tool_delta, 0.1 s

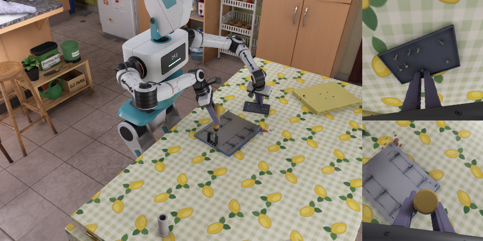R 159 988 1292, 42 91 -6, -15 0 -99, 31. L 444 1134 1642, 22 90 37, -87 0 50, 8. Base. Camera 1153, -1 61 79, 100 2 0

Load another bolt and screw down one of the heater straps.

R500500501500500500469 L500500501500500500501 B500500500
